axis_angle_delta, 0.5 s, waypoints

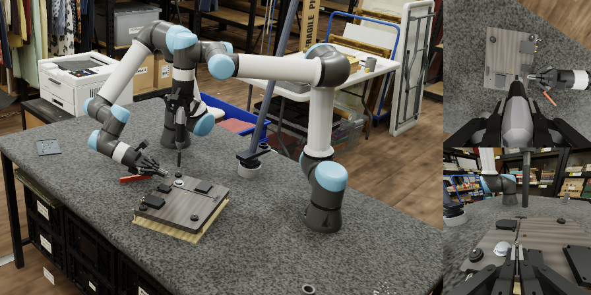R 432 -90 113, -48 82 -31, 87 50 -1, 2. L 407 -21 357, 1 1 -100, 50 -87 0, 32. Camera 1482 1122 1032, -67 -59 -44, -69 72 9

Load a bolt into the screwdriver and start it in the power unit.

right position: -1.3 4.5 0.4; rotation: 0.95 0.32 -0.04 4.8; gripper: 0.0
left position: 0.0 0.0 0.1; gripper: 2.2
